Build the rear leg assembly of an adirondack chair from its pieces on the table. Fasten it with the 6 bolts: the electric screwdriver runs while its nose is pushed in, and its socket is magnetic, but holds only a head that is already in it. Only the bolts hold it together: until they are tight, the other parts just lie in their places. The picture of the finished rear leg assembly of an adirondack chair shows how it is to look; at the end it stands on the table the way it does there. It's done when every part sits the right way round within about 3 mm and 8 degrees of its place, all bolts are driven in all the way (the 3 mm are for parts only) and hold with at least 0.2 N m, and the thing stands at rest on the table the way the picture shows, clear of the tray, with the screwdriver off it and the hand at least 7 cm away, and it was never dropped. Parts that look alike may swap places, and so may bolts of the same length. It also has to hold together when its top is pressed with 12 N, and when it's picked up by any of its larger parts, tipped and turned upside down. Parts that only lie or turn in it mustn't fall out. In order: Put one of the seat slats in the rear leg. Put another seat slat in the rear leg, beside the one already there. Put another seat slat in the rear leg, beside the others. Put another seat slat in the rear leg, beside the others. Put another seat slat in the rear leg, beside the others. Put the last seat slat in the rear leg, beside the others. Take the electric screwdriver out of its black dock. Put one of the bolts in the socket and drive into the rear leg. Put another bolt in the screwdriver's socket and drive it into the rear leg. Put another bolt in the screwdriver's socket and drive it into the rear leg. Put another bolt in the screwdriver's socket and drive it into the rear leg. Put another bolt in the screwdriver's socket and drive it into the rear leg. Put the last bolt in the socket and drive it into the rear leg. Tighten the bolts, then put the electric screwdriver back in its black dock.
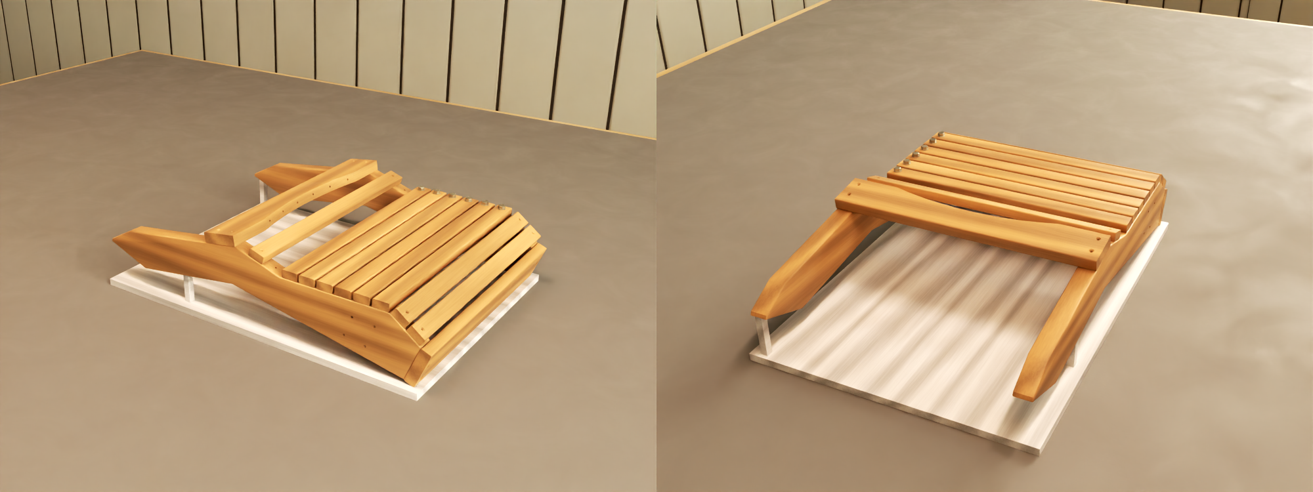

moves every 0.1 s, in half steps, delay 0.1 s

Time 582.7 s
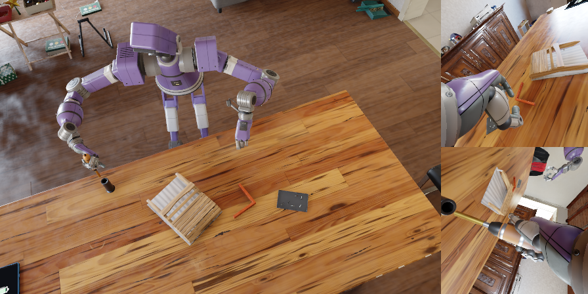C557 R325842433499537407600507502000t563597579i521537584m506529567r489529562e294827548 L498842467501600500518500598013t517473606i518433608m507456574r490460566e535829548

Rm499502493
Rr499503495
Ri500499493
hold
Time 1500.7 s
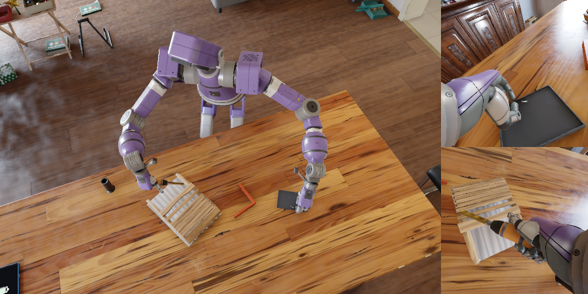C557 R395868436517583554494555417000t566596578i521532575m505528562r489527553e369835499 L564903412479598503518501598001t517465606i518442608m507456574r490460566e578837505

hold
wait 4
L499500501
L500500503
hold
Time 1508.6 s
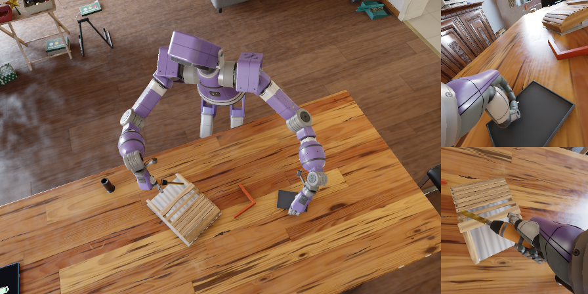C557 R395868436517583554494555417000t566596578i521532575m505528562r489527553e369835499 L558908411483598510552500585000t517461606i519445608m507456574r490460566e569843495

Lt500497500i500503500
Lt500500499i500501500
L501504501t501497497i501503498m500500498r500500498
Lt501496497i501505498m500500497r500500497
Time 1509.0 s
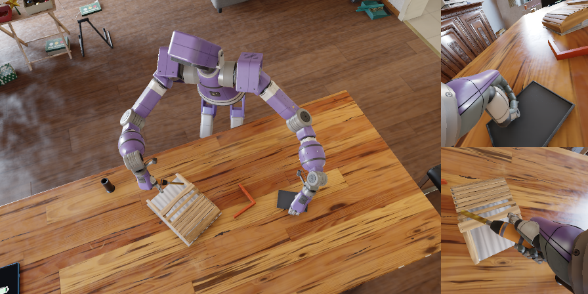C557 R395868436517583554494555417000t566596578i521532575m505528562r489527553e369835499 L558908412483598511552500585000t517460606i519447607m507456574r490460566e569843495

Lm500500497
Lm500500497r500500497
Li500503499m500500497r500500497e479530503
Lm500500497
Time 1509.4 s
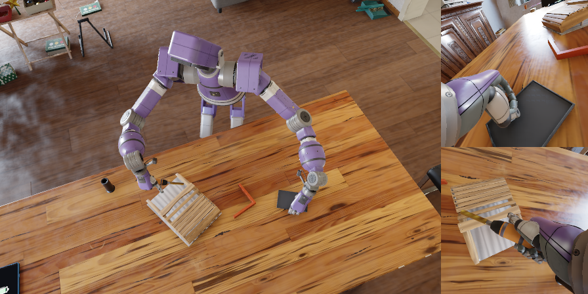C557 R395868436517583554494555417000t566596578i521532575m505528562r489527553e369835499 L558908412483598511552500585000t518459606i519449607m507456569r490460562e567845495

L500496503m500500497r500500497
L501486501500500500500m500500497
L500472500m500500497r500499497
L500466500m500500497
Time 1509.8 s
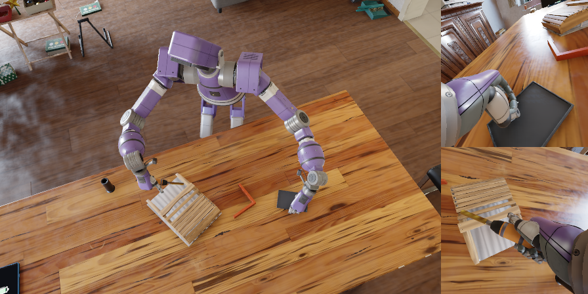C557 R395868436517583554494555417000t566596578i521532575m505528562r489527553e369835499 L558906412482598511552500585000t518459606i519449607m507456566r490460559e567846496

L500478500r500499498
Lm500499498r500499499
L500500500r500499499
Lr500499499
Lr500499499
hold
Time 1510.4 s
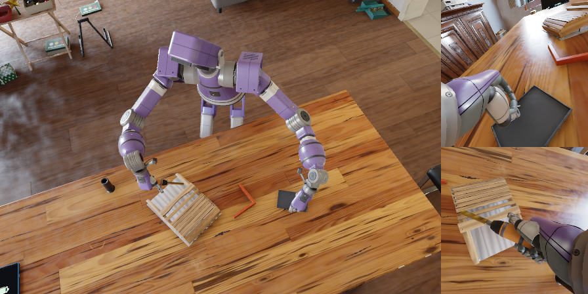C557 R395868436517583554494555417000t566596578i521532575m505528562r489527553e369835499 L558902412482598511552500585000t518459606i519449607m507455563r490457556e568845497

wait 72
L507500496
L522504486t500499499i500499499m500501503r500501504
L529506482t500503500i499495500m500501507r500503507
Lt500505501i499493501r500502506
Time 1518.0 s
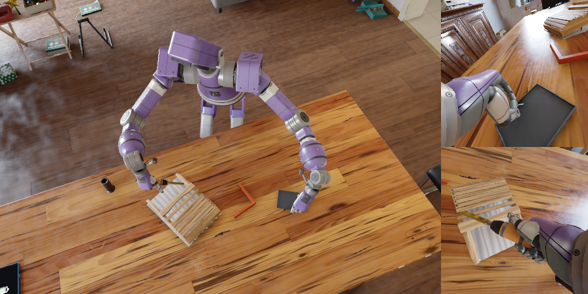C557 R395868436517583554494555417000t566596578i521532575m505528562r489527553e369835499 L561903410482598511552500585000t518460606i519447607m507456566r490458559e566844493

Lt500505501r500501506
L500500500m499500502r500500505
Lm499500502
Lm500500502
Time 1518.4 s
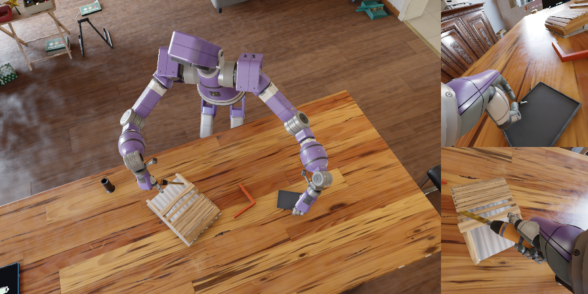C557 R395868436517583554494555417000t566596578i521532575m505528562r489527553e369835499 L562903409482598511552500585001t518465607i518442608m506456570r490460565e566844492

Lm500500502
Lm500500502
Lm500500502
Lm500500502
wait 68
L499500501
L493502507
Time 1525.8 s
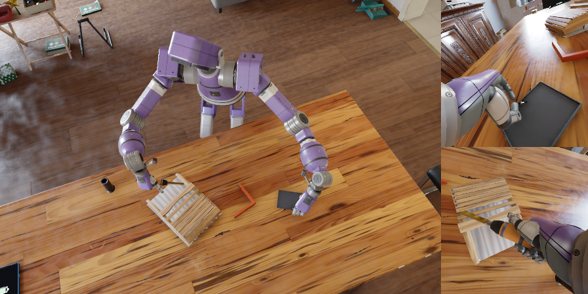C557 R395868436517583554494555417000t566596578i521532575m505528562r489527553e369835499 L562903409482598511552500585001t518465607i518441608m506457574r490460566e566844492

L484504512
L476506518
L469508522
L472510520
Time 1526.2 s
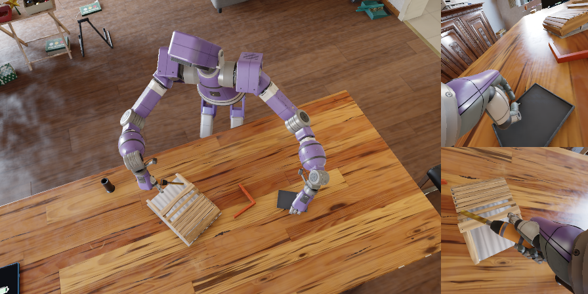C557 R395868436517583554494555417000t566596578i521532575m505528562r489527553e369835499 L557904412483598511552500585001t518465607i518441608m506457574r490460566e568846497

L478512517
L488512508
L496510504
L500506500
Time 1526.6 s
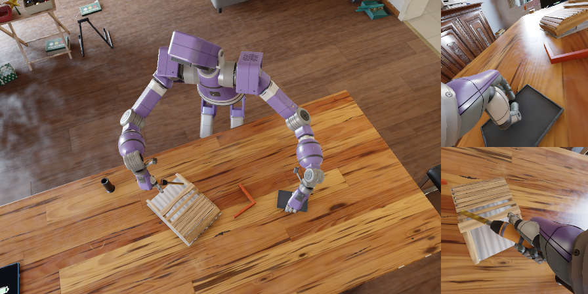C557 R395868436517583554494555417000t566596578i521532575m505528562r489527553e369835499 L554906415482598511552500585001t518465607i518441608m506457574r490460566e569847500

hold
L500500500
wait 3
L500502500
L500504500
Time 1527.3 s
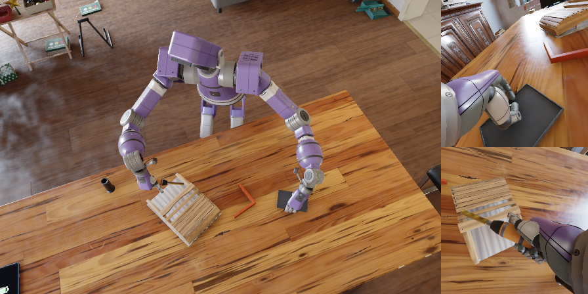C557 R395868436517583554494555417000t566596578i521532575m505528562r489527553e369835499 L554907415482598511552500585001t518465607i518441608m506457574r490460566e568847500

L500504500
L500504500
L500504500
L500504500
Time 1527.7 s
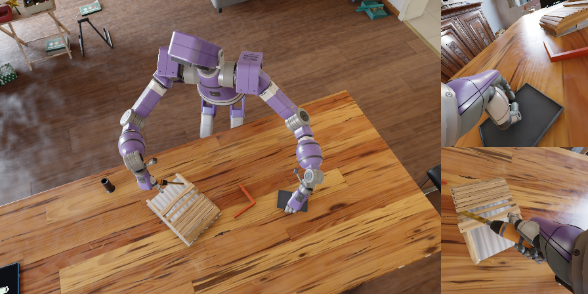C557 R395868436517583554494555417000t566596578i521532575m505528562r489527553e369835499 L554908415482598511552500585001t518465607i518441608m506457574r490460566e568848500

L500500500
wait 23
Li500499500
hold
hold
hold
Li499500500
hold
hold
hold
hold
hold
hold
L500498500i500501500
L499484501
L500468503
